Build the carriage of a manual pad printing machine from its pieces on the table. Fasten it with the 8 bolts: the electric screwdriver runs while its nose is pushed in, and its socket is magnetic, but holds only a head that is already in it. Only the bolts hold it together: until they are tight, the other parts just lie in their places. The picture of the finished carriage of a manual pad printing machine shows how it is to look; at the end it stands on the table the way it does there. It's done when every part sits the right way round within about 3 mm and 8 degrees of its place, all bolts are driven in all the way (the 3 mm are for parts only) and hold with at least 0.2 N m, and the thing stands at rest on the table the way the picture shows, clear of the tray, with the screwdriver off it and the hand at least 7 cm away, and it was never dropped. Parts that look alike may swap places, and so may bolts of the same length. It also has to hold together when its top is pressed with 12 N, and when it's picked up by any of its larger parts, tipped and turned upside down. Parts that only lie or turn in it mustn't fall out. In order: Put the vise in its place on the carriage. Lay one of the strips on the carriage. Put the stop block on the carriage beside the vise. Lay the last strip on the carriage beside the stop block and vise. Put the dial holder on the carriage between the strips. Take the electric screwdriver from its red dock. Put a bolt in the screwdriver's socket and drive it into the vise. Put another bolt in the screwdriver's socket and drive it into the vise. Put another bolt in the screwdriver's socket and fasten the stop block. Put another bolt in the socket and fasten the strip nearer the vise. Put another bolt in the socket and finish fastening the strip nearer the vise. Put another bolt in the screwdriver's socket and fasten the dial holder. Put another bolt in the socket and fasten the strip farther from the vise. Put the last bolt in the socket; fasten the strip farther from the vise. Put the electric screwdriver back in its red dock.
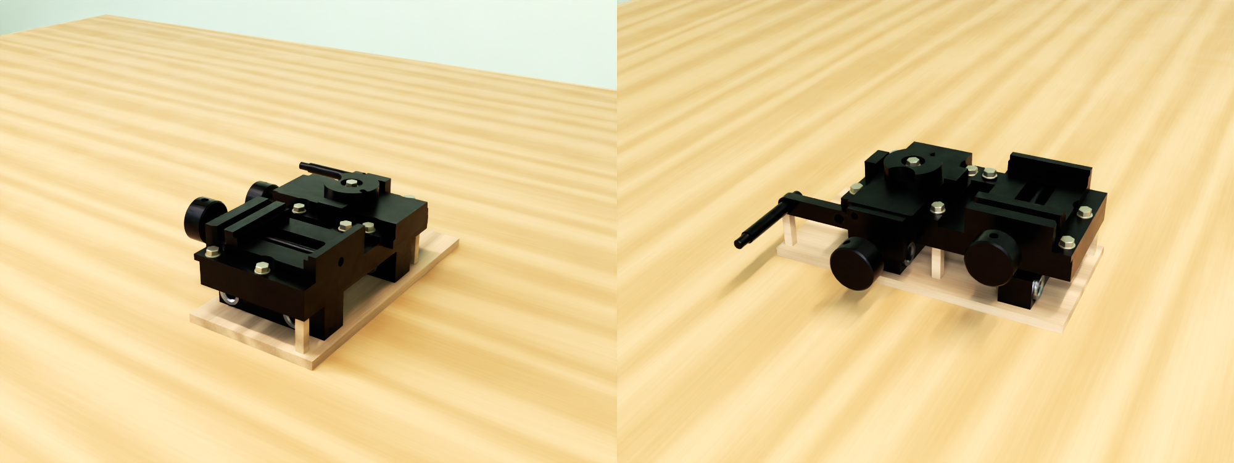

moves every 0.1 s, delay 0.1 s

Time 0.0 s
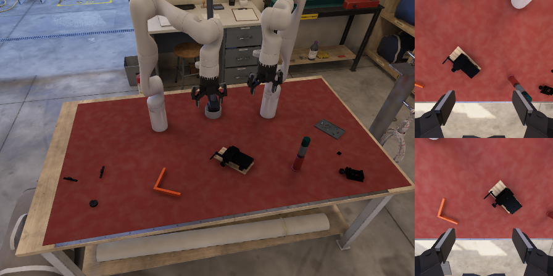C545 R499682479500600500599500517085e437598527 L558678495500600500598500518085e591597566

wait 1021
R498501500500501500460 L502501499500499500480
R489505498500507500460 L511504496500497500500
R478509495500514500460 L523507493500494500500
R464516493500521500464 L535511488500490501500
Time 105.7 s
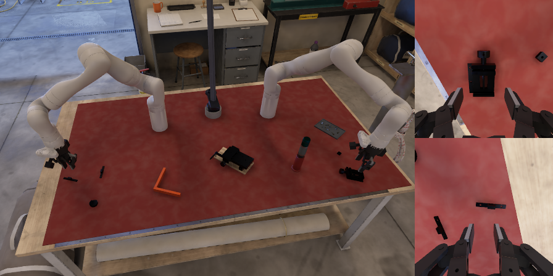C545 R332752452501600500402501520032e392629477 L677754455492600502521500598065e638636506

R494503500499503501500
R501500498
hold
hold
hold
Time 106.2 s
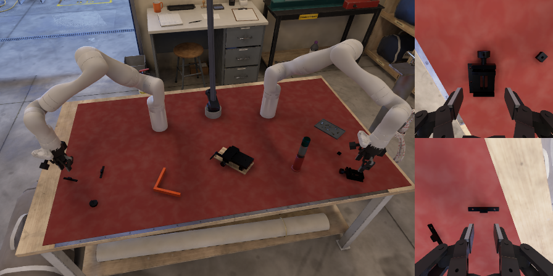C545 R330753452500600500403500523032e391630477 L677754455492600502521500598065e638636506

hold
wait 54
L500506501
L498514501
L497523502501499500500
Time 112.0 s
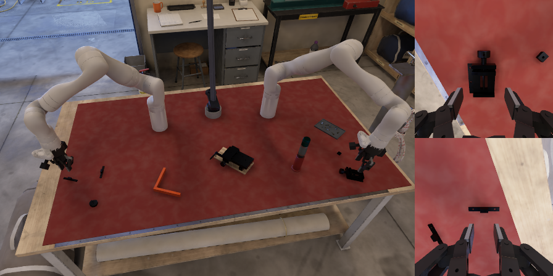C545 R330753452500600500403500523032e391630477 L677756455492600502521500598065e639637505

L496525500
L497521499
L497517500
L499511500
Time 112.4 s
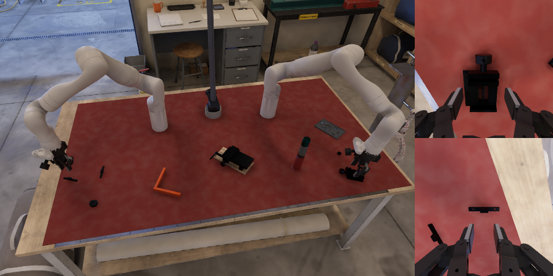C545 R330753452500600500403500523032e391630477 L676765455492600503520499598065e640641502

L499508500
L499506501
L499505501
L500503500
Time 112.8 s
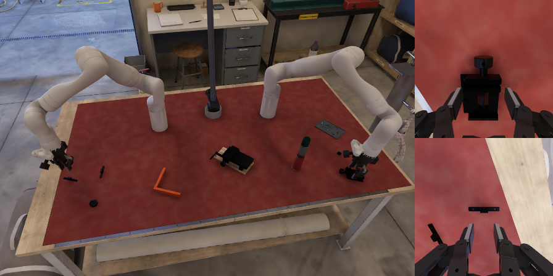C545 R330753452500600500403500523032e391630477 L675768455492600503520499598065e640642502

hold
L500501500500500500460
L500500500500500500460
L500500500500500500460
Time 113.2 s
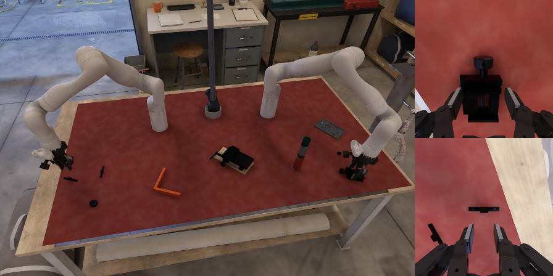C545 R330753452500600500403500523032e391630477 L675769455492600503520499598065e640642502

hold
L500501501500500500460
L500500501500500500490
L500498501500500500490e497500498
L500491501501500500490
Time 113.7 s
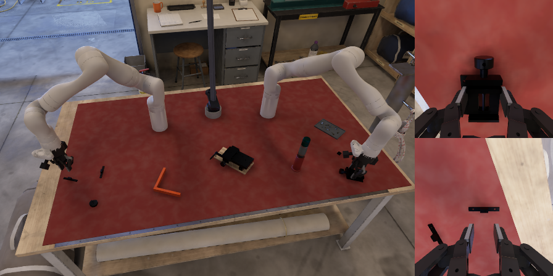C545 R330753452500600500403500523032e391630477 L675769455492600502520500598051e640642502

L500482501
L501475498
L501475499
L500486500
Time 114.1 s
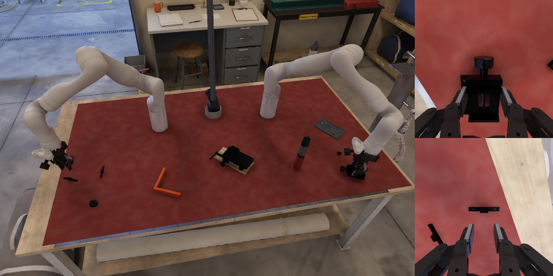C545 R330753452500600500403500523032e391630477 L675762456492600503520499598051e638639503

L500494499
hold
hold
hold
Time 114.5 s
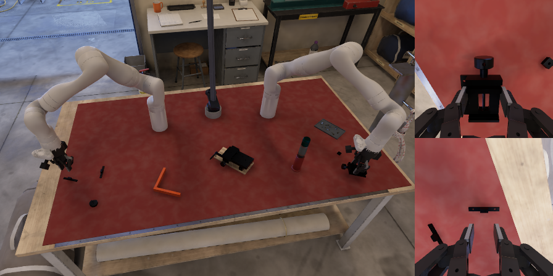C545 R330753452500600500403500523032e391630477 L675760456492600503520499598051e638638504

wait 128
L497494499499499500500
L492485496499498500500
L481480488500496499500
L467483479501493499500
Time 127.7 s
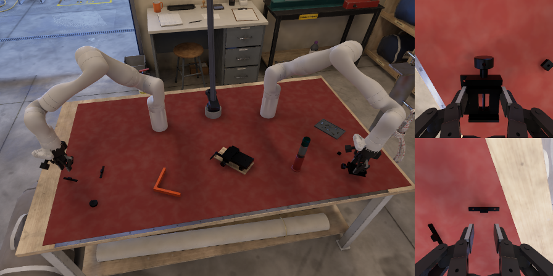C545 R330753452500600500403500523032e391630477 L673756454492600502518500598051e635635504

L455489474501490499500
R500500500 L453491473501489499500
L453491473500489499500e465497487
L453492475500490499500
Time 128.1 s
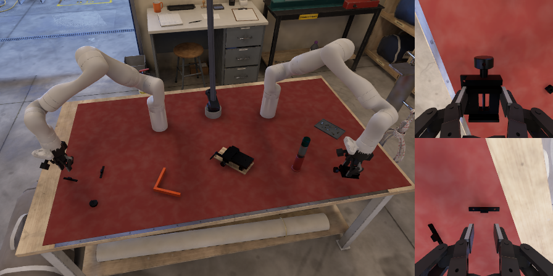C545 R330753452500600500403500523032e391630477 L655752444493600502503498600051e621633499

L452490475500490499500
L453491475500489499500
L451492476501489499500
L449492479501489499500
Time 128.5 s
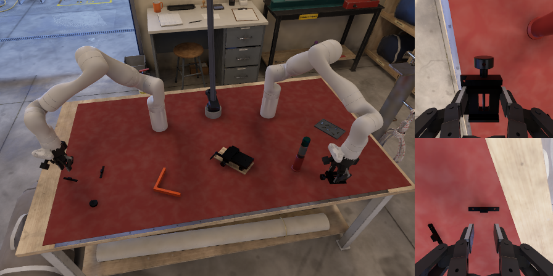C545 R330753452500600500403500523032e391630477 L634749434494600502487497599051e608632495

L448491483500489499500
L448491488499488499500e464496499
L448492494499487499500
L447494501500487499500
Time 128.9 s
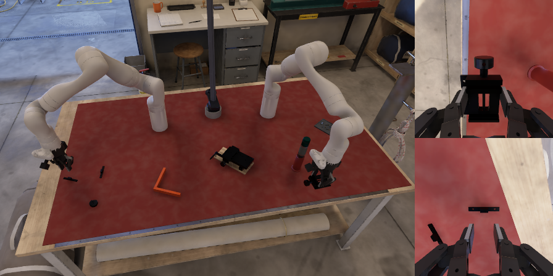C545 R330753452500600500403500523032e391630477 L612746427495600501470497595051e593631495

L449495507500487499500
L448493512500488499500
L449494518500488499500
L451495523500488499500e465486521
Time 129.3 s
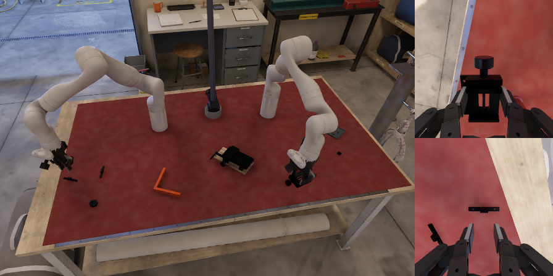C545 R330753452500600500403500523032e391630477 L590744431497600501452498588051e578626501

L455496527500488499500
L455497530500489499500
L456498532501489499500
L457499533501489499500
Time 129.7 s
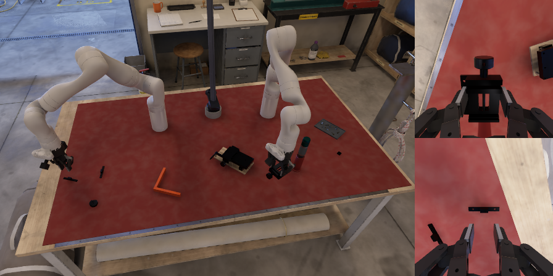C545 R330753452500600500403500523032e391630477 L571743443498600500438498578051e566620511

L458498534500489499500
L457498535500490499500
L459499533500490499500
L462503531500491500500e477496523
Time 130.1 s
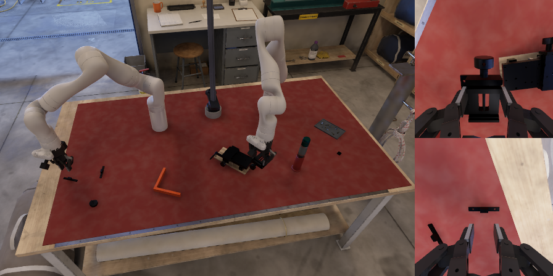C545 R330753452500600500403500523032e391630477 L553743457499600500426499567051e557615523

L470508526500493500500
L480511516500495500500
L489514509501497500500
L495517504
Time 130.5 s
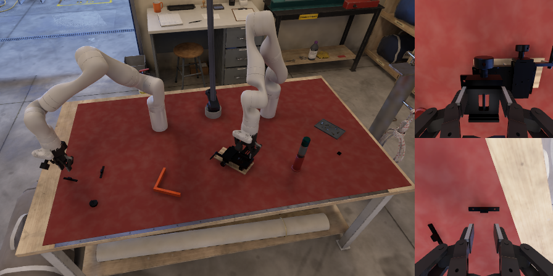C545 R330753452500600500403500523032e391630477 L542747467500600500419500559051e550616527

L499517500500500500500
L501514499
L500508500
hold
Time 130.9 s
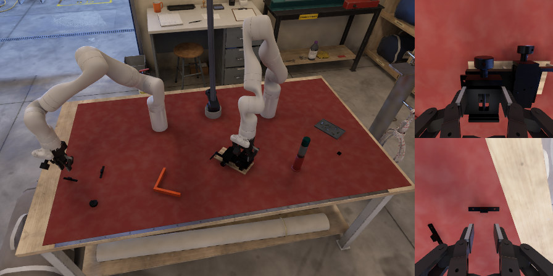C545 R330753452500600500403500523032e391630477 L541754467499600500419499559051e548619523

hold
L500498499
hold
L500498499500499500500
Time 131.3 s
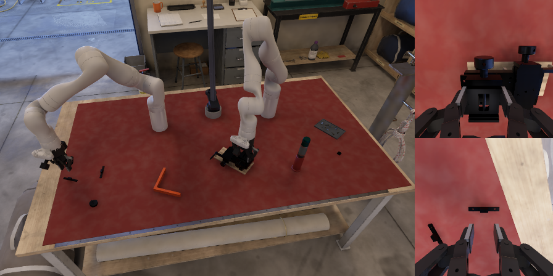C545 R330753452500600500403500523032e391630477 L541754467499600500419499559051e548619523

L500499500
hold
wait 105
L499500501
L499501501499501500500
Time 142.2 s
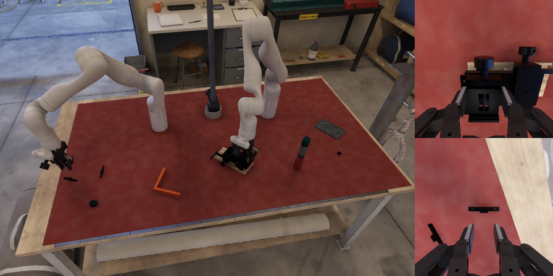C545 R330753452500600500403500523032e391630477 L541754467499600500419499558051e548619523

L500503501
L500503500
L500503500
L500503500
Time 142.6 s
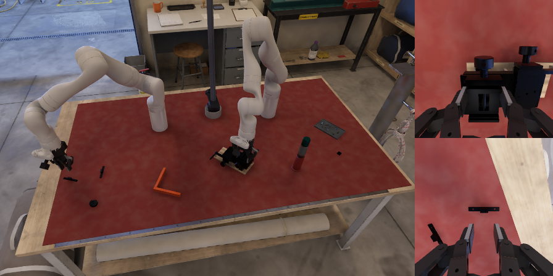C545 R330753452500600500403500523032e391630477 L541756468499600500419500559051e548619523

L501503500
L500503500
L500502500
L500501500
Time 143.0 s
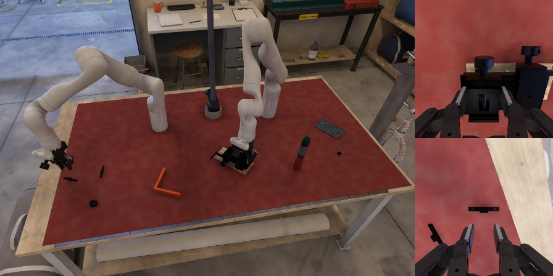C545 R330753452500600500403500523032e391630477 L541758467499600500419500559051e547620522

L500501500
L500501501
L500501501
L500501500
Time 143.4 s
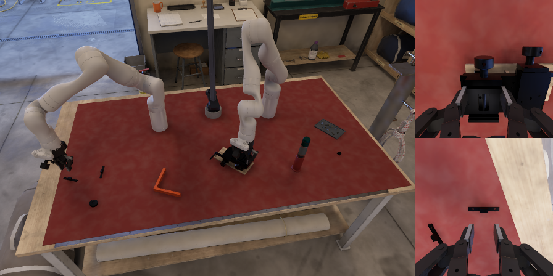C545 R330753452500600500403500523032e391630477 L541759467499600499419500559051e547620522

L500502500
L500503500
L500499500
hold
hold
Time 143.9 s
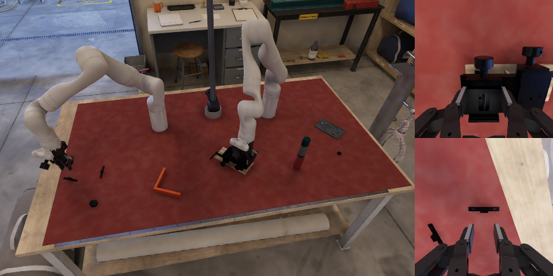C545 R330753452500600500403500523032e391630477 L541759467499600500419500559051e547620521

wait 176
L500500500500500500515
L500500501500500500506
hold
hold
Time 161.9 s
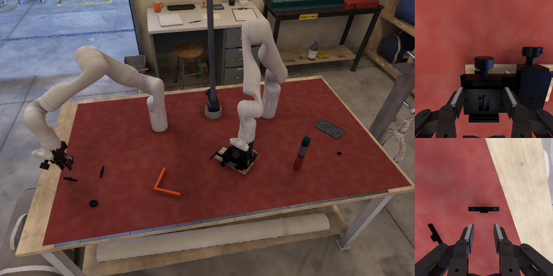C545 R330753452500600500403500523032e391630477 L541759467499600500419500559065e547620522

hold
hold
L500500500
L500495500
L501488500
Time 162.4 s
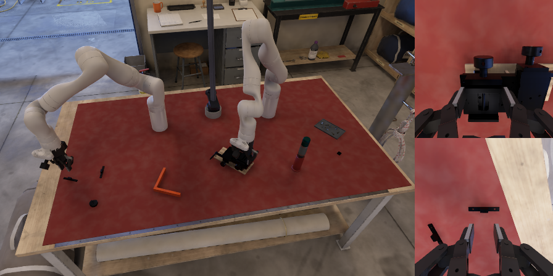C545 R330753452500600500403500523032e391630477 L541759468499600500419500559057e547620522

L502477501
L506471503500500500474
L522476510500501499500
L540487520500502499500
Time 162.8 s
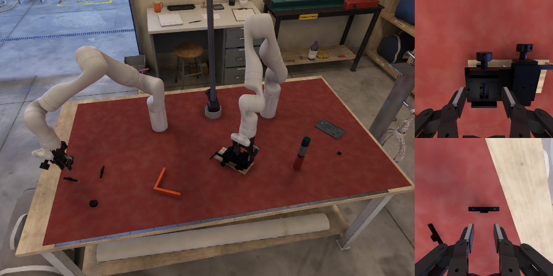C545 R330753452500600500403500523032e391630477 L543749468499600499419500559057e553614528

L550495526501502500500
L549496527500503501500
L550497529500503500500e527486516
L550496529500503499500
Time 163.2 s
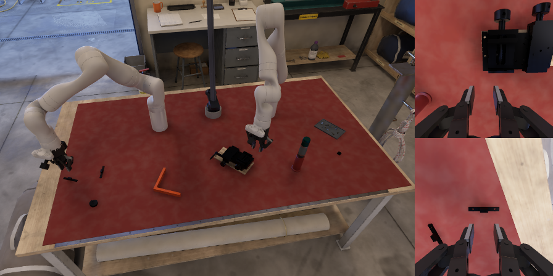C545 R330753452500600500403500523032e391630477 L563746479499600500422500562031e566607534

L550496526501502499500
L551497524501502499500
L552498521500503500500
L552499518500503500500
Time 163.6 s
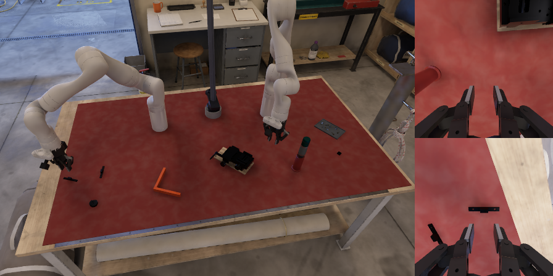C545 R330753452500600500403500523032e391630477 L585745490500600500424500565031e577603539

L554500514500503499500
L555501512501503499500
L556502508501503500500e519503489
L556503504501503500500
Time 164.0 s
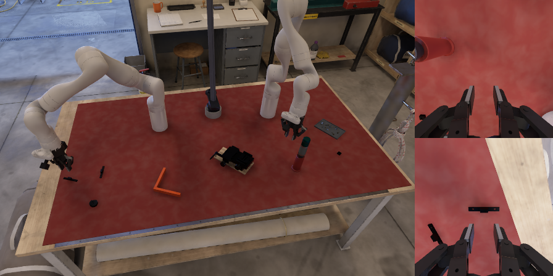C545 R330753452500600500403500523032e391630477 L608745495499600500428500569031e587602538

L557506502
L558507500500502499500
L557508497500503499500
L557507494500503500500
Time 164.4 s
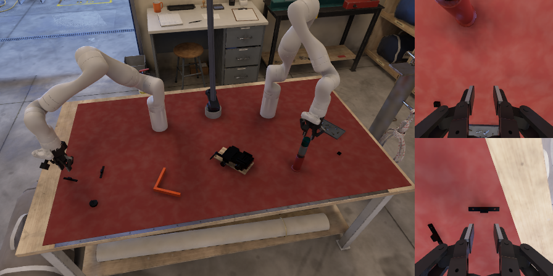C545 R330753452500600500403500523032e391630477 L632747496500600500430500572031e599606529

L556509493500503500500
L556510493e533518478
L554510492500502500500
L553508492500503499500
